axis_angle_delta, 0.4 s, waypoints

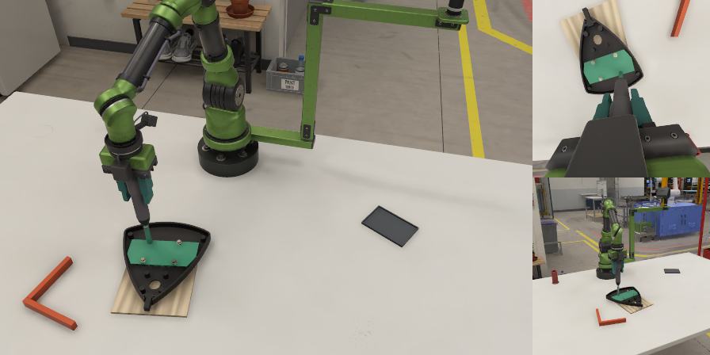R 363 -78 177, -1 0 -100, 6 -100 0, 35. Camera 1006 356 878, -72 -18 -67, -24 97 0

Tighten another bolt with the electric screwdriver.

position: -0.1 0.1 -1.0; rotation: 0.00 0.00 1.00 3.6; gripper: 0.0
